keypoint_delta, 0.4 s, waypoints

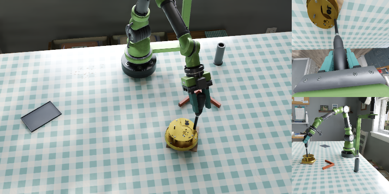R 197 993 797, 22 82 -53, 92 0 39, 39. Camera 1974, 0 76 65, 100 0 0

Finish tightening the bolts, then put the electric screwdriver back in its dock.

R495486482508500505490500497
